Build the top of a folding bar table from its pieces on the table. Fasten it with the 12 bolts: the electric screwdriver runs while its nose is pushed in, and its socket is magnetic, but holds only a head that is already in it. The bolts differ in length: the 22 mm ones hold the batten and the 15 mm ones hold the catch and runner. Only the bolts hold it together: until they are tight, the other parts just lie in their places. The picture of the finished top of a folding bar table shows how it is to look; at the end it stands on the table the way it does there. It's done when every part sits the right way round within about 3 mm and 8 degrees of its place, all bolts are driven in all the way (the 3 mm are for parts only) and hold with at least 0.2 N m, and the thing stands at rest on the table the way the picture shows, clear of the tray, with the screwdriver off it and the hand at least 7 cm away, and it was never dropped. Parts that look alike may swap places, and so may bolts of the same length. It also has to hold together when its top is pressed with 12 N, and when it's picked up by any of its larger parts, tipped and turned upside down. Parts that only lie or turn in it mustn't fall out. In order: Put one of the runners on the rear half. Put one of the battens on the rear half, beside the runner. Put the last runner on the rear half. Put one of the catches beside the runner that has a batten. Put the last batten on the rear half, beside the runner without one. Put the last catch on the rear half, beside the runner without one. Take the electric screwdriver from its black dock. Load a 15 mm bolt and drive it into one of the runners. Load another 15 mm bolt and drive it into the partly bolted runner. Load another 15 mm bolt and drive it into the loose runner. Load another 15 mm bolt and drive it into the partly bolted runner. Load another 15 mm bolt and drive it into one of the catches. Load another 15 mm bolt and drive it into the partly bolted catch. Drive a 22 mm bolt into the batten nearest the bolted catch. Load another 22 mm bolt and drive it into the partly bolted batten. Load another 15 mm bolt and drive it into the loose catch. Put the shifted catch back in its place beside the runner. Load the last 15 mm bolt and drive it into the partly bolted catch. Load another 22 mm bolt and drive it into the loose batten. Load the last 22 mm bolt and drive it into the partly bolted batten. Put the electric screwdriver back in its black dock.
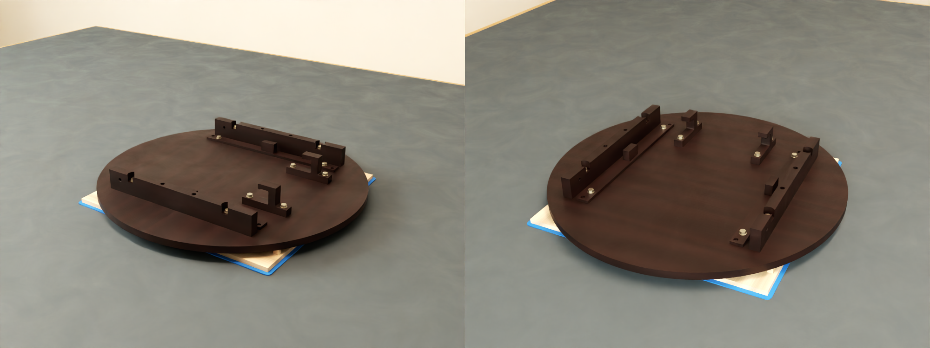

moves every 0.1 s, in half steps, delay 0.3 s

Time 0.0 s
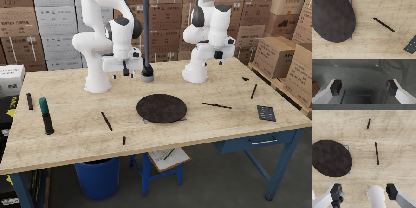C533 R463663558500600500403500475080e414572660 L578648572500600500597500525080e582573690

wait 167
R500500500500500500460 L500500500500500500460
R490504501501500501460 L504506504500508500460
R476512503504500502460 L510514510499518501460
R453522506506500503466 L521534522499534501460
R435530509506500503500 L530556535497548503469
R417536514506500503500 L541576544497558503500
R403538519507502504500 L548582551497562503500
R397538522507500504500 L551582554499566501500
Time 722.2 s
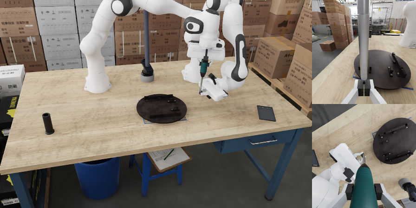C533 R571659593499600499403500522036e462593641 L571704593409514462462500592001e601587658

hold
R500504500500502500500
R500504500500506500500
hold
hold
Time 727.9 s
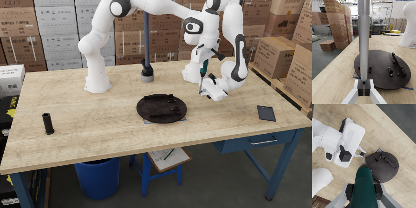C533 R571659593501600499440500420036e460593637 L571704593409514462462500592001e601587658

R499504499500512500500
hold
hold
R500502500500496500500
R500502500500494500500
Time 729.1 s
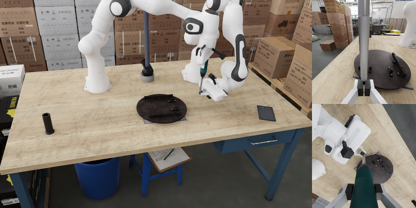C533 R572659593501600499454500411036e460593637 L571704593409514462462500592002e601587658

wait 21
R500498500
R499494501
R499490501
R499490501
R500492500
hold
hold
hold
hold
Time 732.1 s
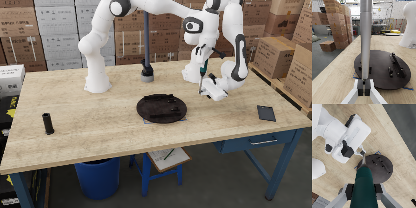C533 R571658594501600499454500411036e460592638 L571703593409514462462500592002e601587658

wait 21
R501492499
R501482499501500499500
R502470496503502497500
R500460494
R499468499
R498484504499498501500
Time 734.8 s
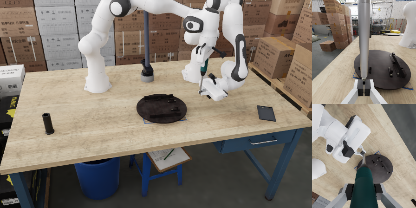C533 R572657593501600500454500411036e460592637 L571703593409514462462500592002e601587658

R498502504
R501508501499498501500
R501506499
R500502500
hold
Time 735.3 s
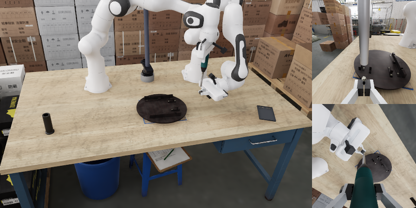C533 R571651593502600500454501411036e459592637 L571703593409514462462500592002e601587658

hold
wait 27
R500500500
R500508500
R499520501
R499526501
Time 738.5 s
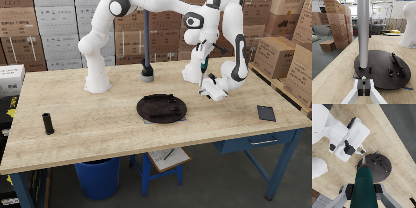C533 R571652593501600500454500411036e459592637 L571703593409514462462500592002e601587658

R501524501
R501516501
R500512500
R501504499500502500500
R501502499500504500500
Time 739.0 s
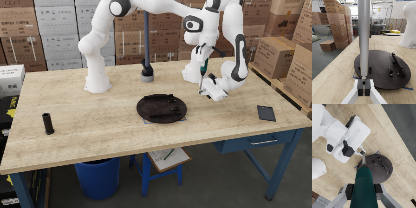C533 R571657593501600500454500411036e459592637 L571703593409514462462500592002e601587658

R500500500500512500500
R499500501500520500500
R500500503500530500500
R501502501500538500500
R501502499500544500500
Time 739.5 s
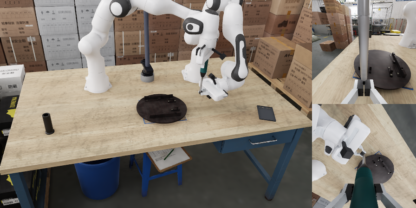C533 R571659593501600500451500413036e460593637 L571704593409514462462500592002e601587658

R500502497501548499500
R500502500500552500500
R500502500500552500500
R500502500500550500500
R499502499501550499500
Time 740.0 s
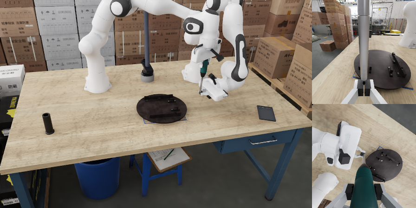C533 R572659593501600499423500436036e460593638 L571704593409514462462500592002e601587658

R500502500500552500500
R500500500500552500500
R501500501499550499500
R500500500499550499500
R501500501500550500500
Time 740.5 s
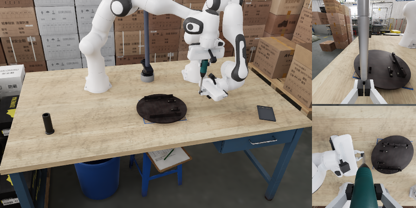C533 R571659593500600499402500479036e461593639 L571704593409514462462500592002e601587658

R500500500500548500500
R500500500500524500500
R501500501500494500500
R500502500501486499500
hold
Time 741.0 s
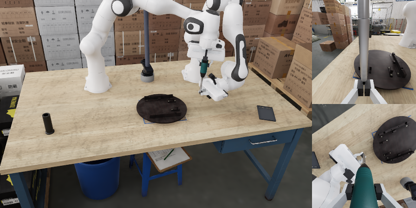C533 R571660593499600499403500526036e462594641 L571704593409514462462500592002e601587658

R500502500500502500500
R500502500500506500500
R500502500500506500500
hold
hold
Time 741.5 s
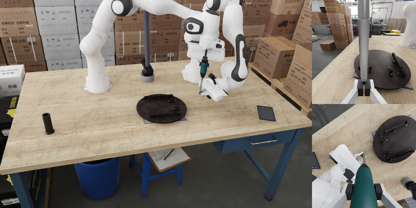C533 R571660593499600499403500523036e462593641 L571704593409514462462500592002e601587658

hold
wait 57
L500500500500500500514
L500500500500500500508
hold
hold
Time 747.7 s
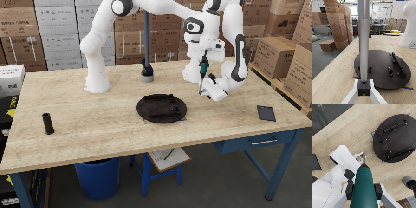C533 R571660593499600499403500526036e462594641 L571704593409514462462500592002e601587658

hold
hold
L506500503
L520496509502502496500
R499496499500498500500 L538496517503504489500
R492502497499488501500 L562504522508506473500
